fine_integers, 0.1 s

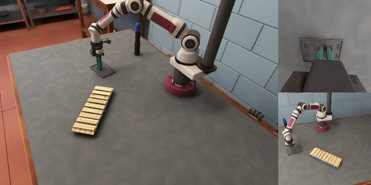R 330 -380 16, -1 0 -100, 11 -99 0, 11. Camera 667 580 685, -42 -63 -66, -85 53 4
32970,-37975,1580,-31354,-1783,107,1096

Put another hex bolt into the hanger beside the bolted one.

32970,-37974,1380,-31363,-1784,102,0
